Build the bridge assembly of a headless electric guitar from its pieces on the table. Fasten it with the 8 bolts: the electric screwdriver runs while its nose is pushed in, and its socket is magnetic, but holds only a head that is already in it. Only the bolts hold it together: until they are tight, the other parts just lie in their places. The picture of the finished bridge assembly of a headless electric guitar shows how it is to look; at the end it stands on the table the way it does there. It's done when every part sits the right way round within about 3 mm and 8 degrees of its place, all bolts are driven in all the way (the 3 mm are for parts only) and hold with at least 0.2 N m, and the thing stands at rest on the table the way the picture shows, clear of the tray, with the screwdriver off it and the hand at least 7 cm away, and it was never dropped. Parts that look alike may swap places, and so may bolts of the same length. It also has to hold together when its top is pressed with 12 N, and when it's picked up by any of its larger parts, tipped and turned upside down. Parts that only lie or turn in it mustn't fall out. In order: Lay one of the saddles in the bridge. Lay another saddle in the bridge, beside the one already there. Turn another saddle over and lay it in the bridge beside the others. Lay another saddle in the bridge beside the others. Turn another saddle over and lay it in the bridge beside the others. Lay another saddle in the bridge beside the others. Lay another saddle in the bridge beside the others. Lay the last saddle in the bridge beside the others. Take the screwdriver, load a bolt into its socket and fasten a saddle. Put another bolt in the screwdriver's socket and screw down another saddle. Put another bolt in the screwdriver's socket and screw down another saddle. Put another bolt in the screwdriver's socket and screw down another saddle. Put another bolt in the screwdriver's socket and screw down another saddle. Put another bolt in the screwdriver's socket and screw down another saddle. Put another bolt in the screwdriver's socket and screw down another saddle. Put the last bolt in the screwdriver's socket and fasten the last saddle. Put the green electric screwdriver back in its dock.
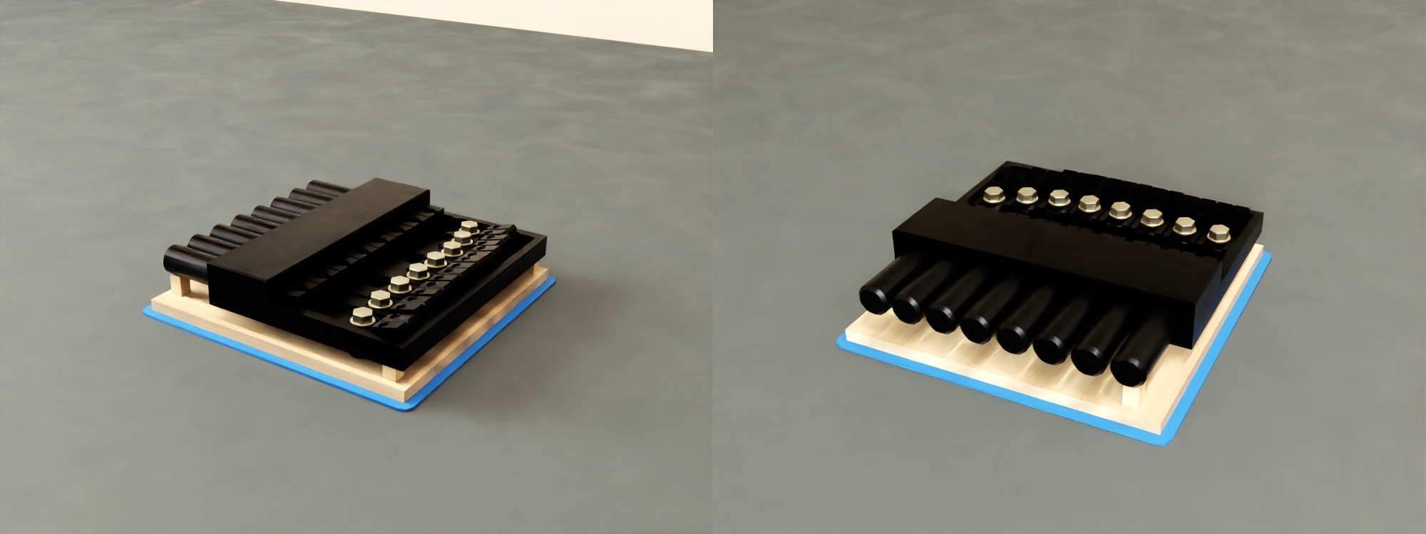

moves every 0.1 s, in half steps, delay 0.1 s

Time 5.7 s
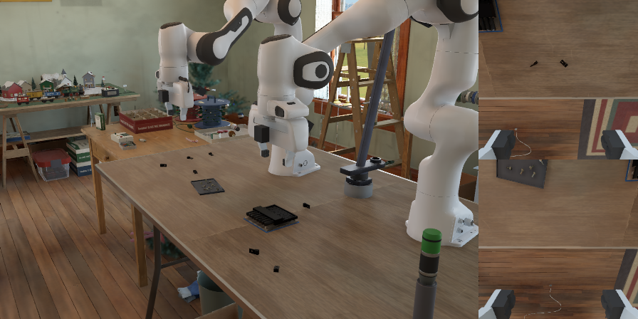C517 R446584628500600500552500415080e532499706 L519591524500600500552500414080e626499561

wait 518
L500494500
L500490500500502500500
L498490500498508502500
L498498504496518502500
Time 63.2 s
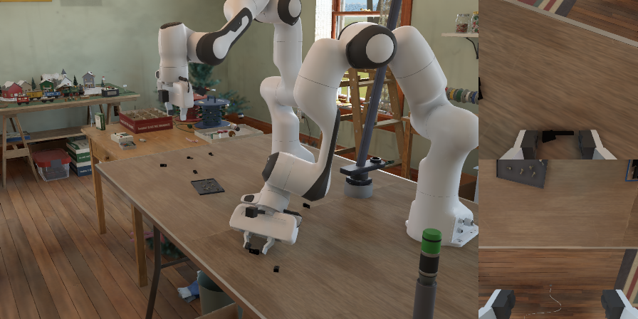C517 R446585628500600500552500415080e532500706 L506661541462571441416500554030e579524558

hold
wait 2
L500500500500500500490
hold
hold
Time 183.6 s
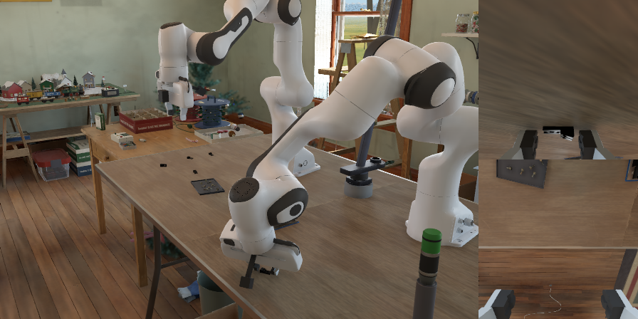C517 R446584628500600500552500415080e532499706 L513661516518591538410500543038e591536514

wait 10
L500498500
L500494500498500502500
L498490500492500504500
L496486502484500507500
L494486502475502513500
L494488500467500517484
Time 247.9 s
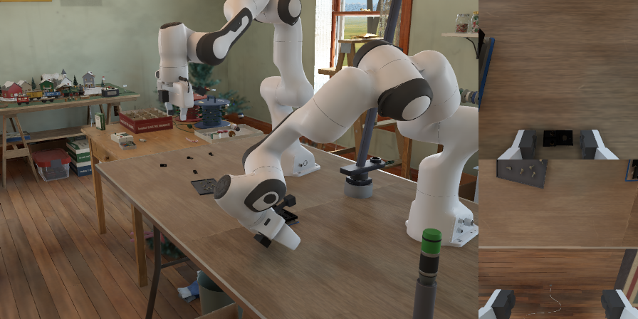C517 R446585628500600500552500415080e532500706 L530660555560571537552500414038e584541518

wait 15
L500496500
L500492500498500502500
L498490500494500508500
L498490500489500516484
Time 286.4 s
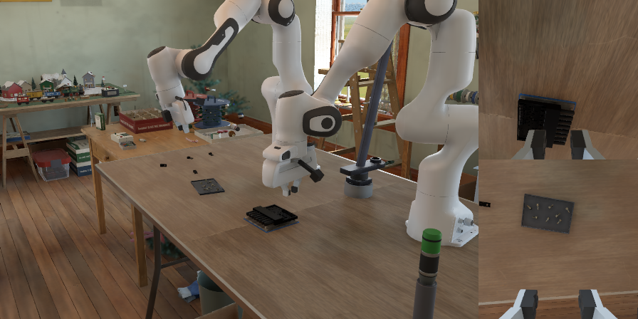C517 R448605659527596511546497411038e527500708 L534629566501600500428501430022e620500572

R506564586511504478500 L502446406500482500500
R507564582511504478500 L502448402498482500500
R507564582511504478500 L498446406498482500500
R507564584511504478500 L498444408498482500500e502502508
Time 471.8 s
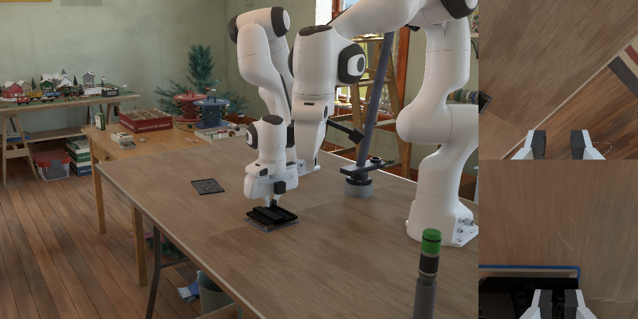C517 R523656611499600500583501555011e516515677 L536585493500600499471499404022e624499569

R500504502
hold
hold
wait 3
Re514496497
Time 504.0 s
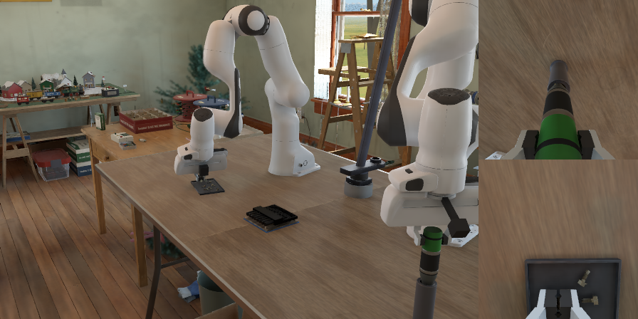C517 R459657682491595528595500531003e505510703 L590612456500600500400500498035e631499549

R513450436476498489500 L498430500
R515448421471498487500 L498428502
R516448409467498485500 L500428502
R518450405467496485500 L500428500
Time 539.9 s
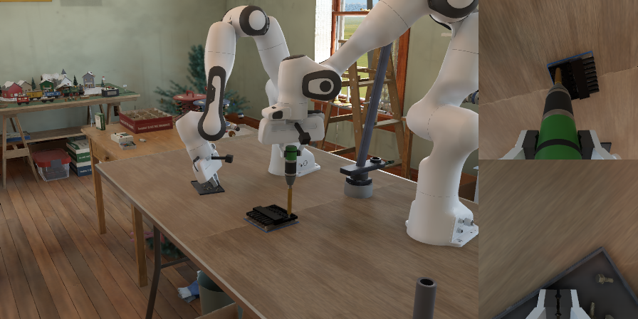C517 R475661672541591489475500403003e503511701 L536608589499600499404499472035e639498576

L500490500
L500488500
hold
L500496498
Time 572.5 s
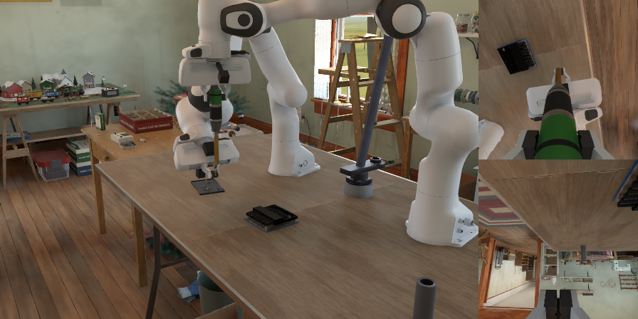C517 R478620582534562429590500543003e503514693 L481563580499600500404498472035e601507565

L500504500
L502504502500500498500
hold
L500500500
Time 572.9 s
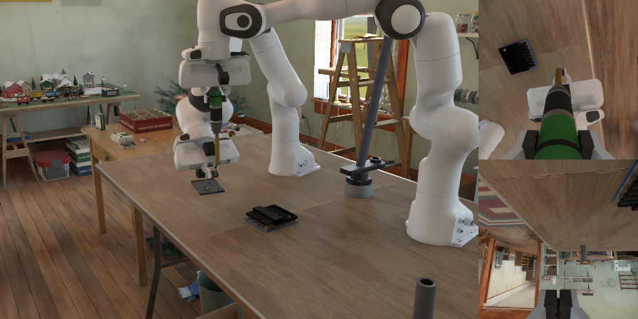C517 R478620582534562429590500543003e503514693 L481564580500600500404500472035e600507564

hold
hold
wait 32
R502500498500496500500
R502500496500490500500
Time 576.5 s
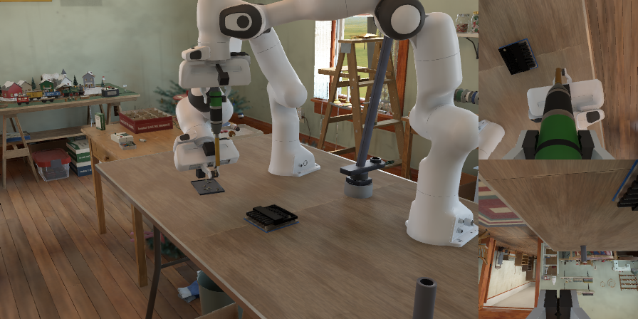C517 R478620582534562429590500543003e503514693 L481564580500600500404500472035e600507564

R502500496502488500500
R502498498502492500500
R502498498500494500500
R500498500500496500500
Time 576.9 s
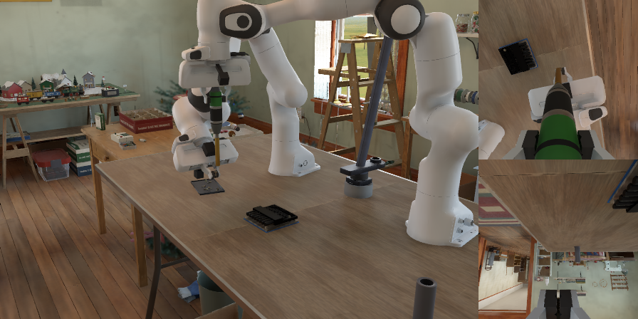C517 R479620581539563432587500550003e503514692 L481564580500600500404500472035e600507564

R500498500500490500500
hold
R500500500502490500500
R502498498502484500500
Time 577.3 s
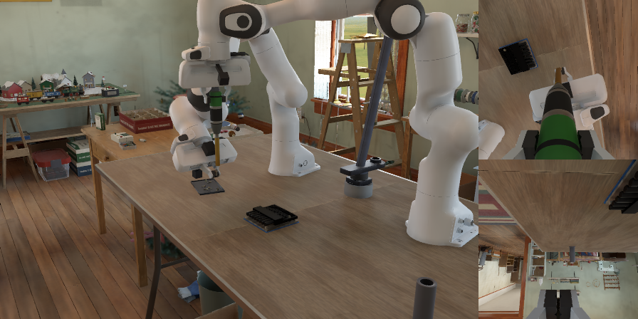C517 R479620581542563435584500554003e502515692 L481564580500600500404500472035e600507564

R502496498500476500500
R504494496498474500500
R504494496498474500500
R504492496498474498500
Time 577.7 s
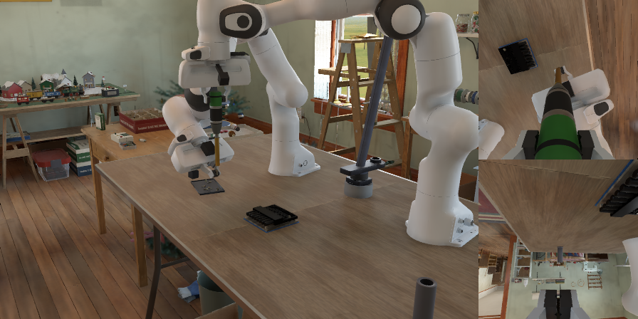C517 R480619581552563442575500566003e500516691 L481564579500600500404500471035e600507564

R504492498498476498500 L502500506
R502490498498482498500
R500488498498486498500
R500490498500486500500
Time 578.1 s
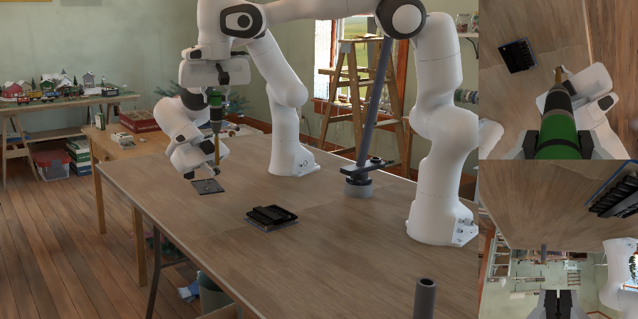C517 R480618581561562451563500578003e498518691 L481563579499600501404500471035e601507564

R500488498500486500500
R502488498500486500500
R500490498498488500500
R502494498498490500500
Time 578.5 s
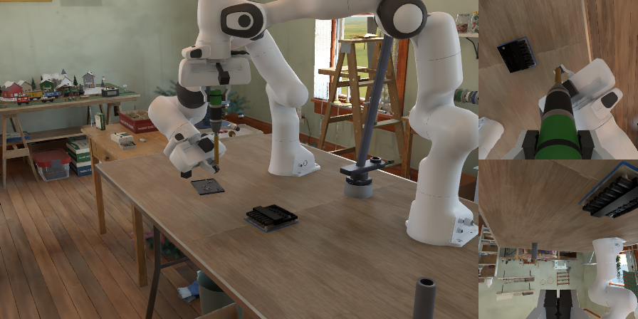C517 R480616581566562458554499584003e497520690 L481563579498600502404499471035e601507564

R502494498500494500500
hold
R502498496500498500500
hold
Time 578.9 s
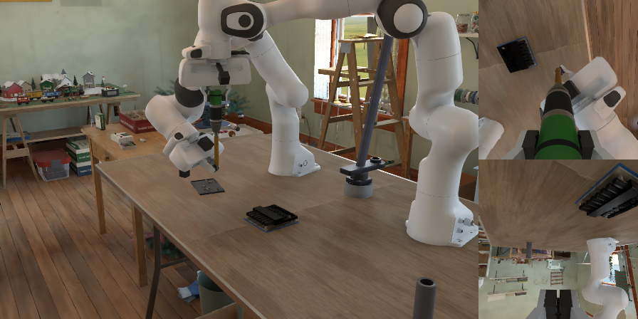C517 R480615581568562461551499586003e496521689 L481563579498600502404499471035e601507564

hold
Re411554574
hold
R498486494494504500500
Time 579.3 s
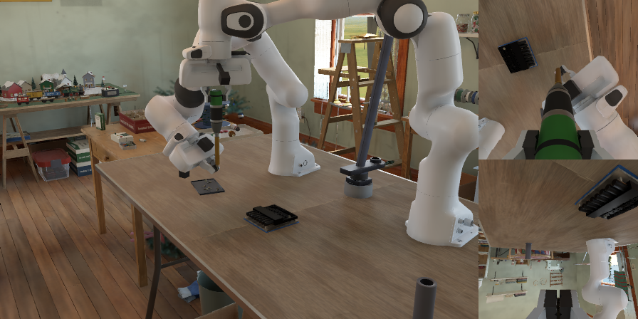C517 R480617581568563463549498587003e491523692 L481563580498600501404499472035e601506564

R492488494496508502500 L498496498
R496504498500510498500 L500500502
R498502498500510498500
R504500498500506500500
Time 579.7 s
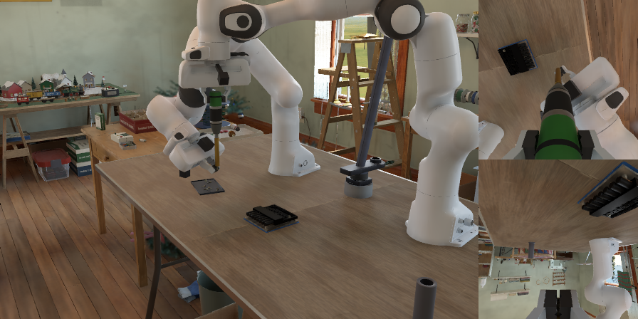C517 R480615580567562458553500585003e485527699 L481564580499600499404499472035e600507565

R504500502500500502500
R500502504500496500500
R498500504500494500500
R496500502500494500500
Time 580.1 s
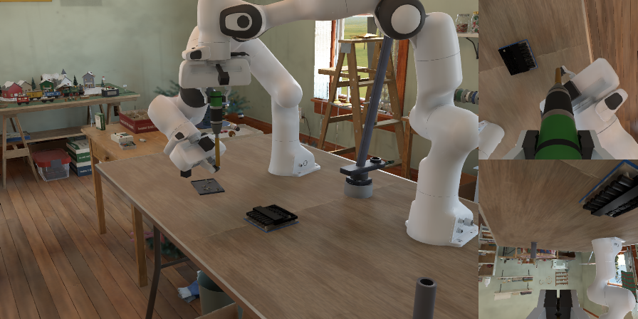C517 R480615580566562457554500584003e485527700 L481564580500600499404499472035e600507565

R496500498500500500500 L500496500
R498500498500504500500
hold
R500498500
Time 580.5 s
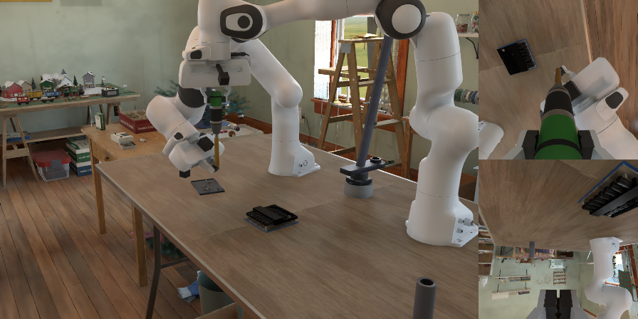C517 R480615580567562458553500585003e485527699 L481564580499600499404499472035e601507565

R502498500
hold
hold
hold
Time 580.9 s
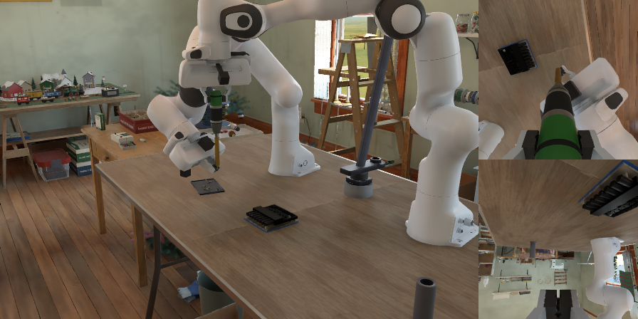C517 R480615580566562458553500584003e485527700 L481564580499600499404499472035e600507565

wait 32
R500500500500500500515
R500500500500500500509
hold
hold
hold
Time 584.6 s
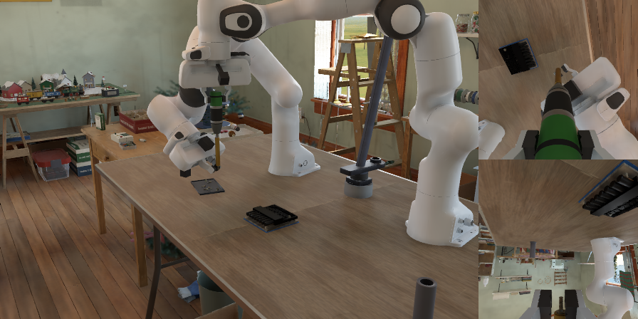C517 R480615580566562458553500584012e485527699 L481564580500600500404500472035e600507565

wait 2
R498502500 L500498500
R494502502
R490502506
R483504515502502500500 L502496500
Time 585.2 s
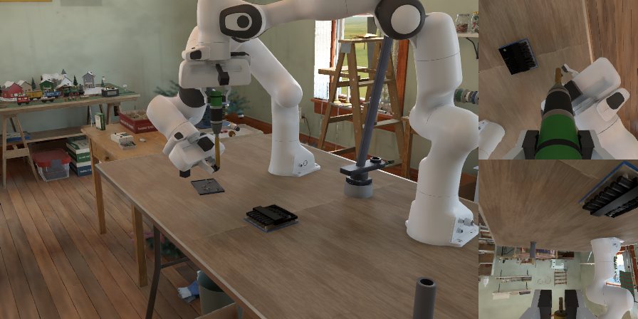C517 R479615580566562458553500585012e485527699 L481564580500600500404500472035e600507564

R475510529508502502500 L504494500
R474516547514504505500 L514498503
R479522563520506507500 L530508507
R485528577528508511503 L548524512
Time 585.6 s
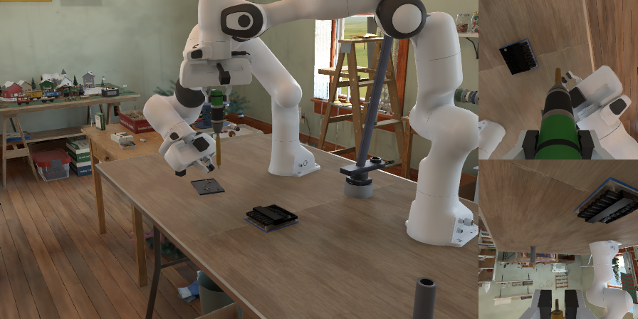C517 R475617586565565460555497584012e486525701 L482564580500600500404500472035e601506565

R488530590533510513500 L563540515
R490534598537512516500 L575554517
R492540602537514518495 L581560519
R496540600537514520500 L583560521
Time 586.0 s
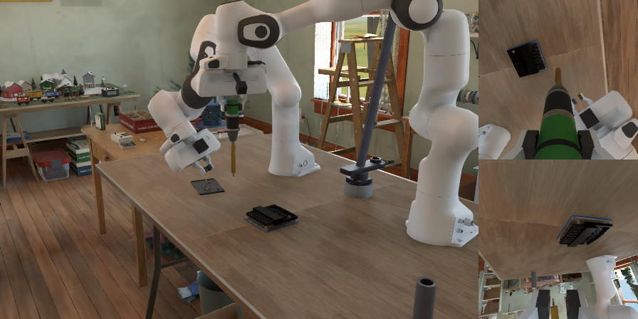C517 R472624604556578471562484577015e494517704 L495572583500600500404499472035e613502567

R496536602537514520500 L587560524
R494532600537514522500 L591560522
R492532602537516522500 L591560518
R490532602535516523500 L585562515
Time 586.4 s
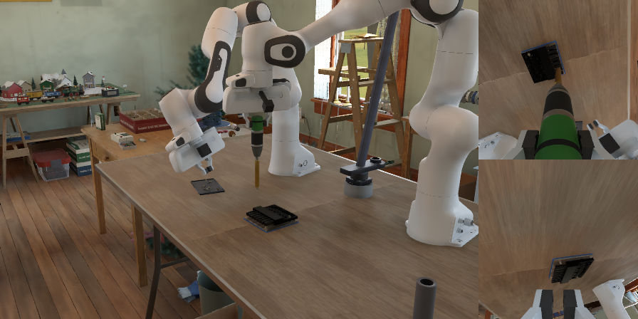C517 R471632626542590488573474563009e505509704 L513585588499600500404499472035e627499570

R486530602533516523500 L577566517
R484530601533516525500 L565562517
R484534605533518525500 L549550514
R488534604531518527500 L530534509
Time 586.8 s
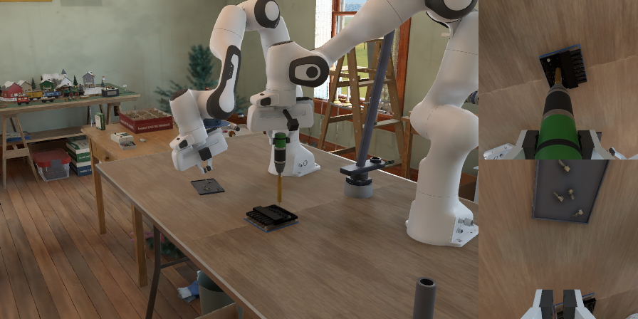C517 R468638647527596506584474547009e513505705 L530599591499600500404499472035e636498572

R492532602531518527500 L514522505
R494530598529516529500 L504512502
R492532600529516529500
R492534594527516527500
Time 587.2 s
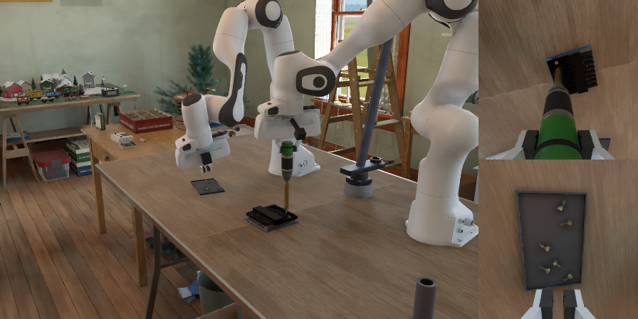C517 R466645669510597524594483530009e515504706 L534605592500600500404500472035e636498572

R493536582523514525500
R495534566517510521500
R496532548511506514500
R497526528508504508500
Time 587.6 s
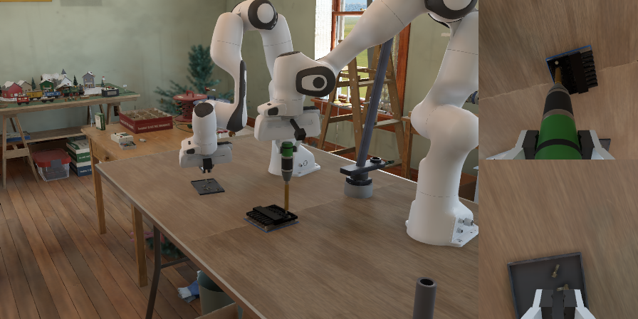C517 R465652686496592539598497518009e511506707 L534605592500600500404500472035e636498572

R500520512
R500512502
hold
hold
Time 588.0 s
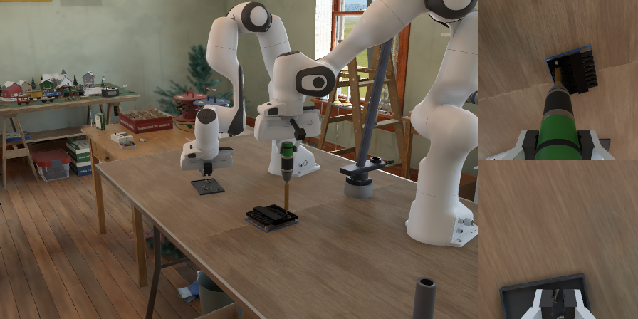C517 R464656690494591542599500516009e506508707 L534605592500600500404500472035e636498572

hold
hold
hold
hold
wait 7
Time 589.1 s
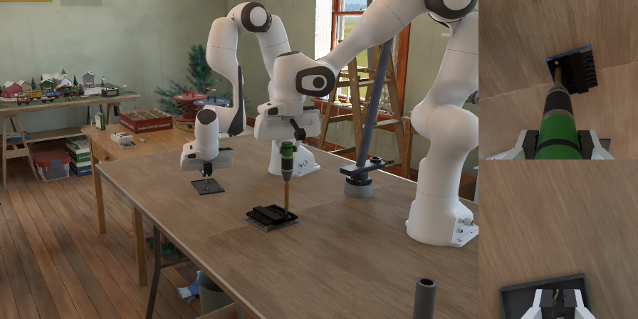C517 R464657690494591542599500516009e506508706 L534605592500600500404500472035e636498572

hold
hold
hold
hold
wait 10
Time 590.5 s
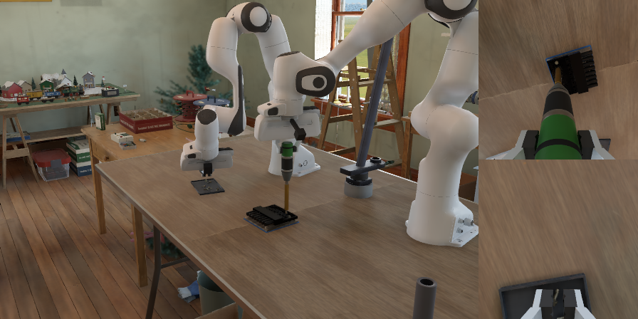C517 R464657690494591542599500516009e506508706 L534605592500600500404500472035e636498572

hold
hold
hold
hold
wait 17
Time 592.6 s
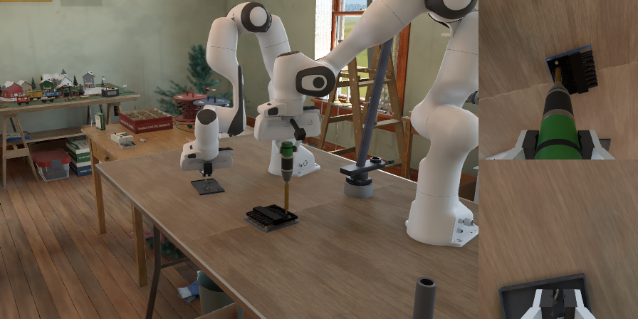C517 R464657690494591542599500516009e506508706 L534605592500600500404500472035e636498572

hold
hold
hold
hold
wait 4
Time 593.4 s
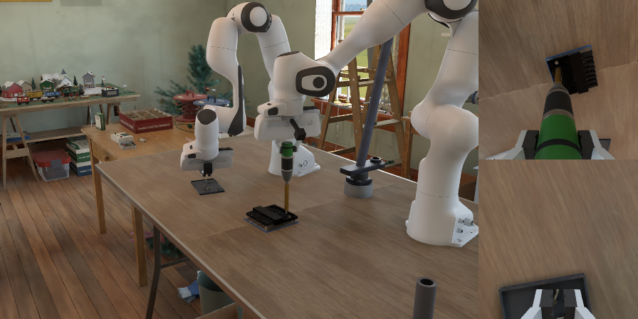C517 R464657690494591542599500516009e506508706 L534605592500600500404500472035e636498572

hold
hold
hold
hold
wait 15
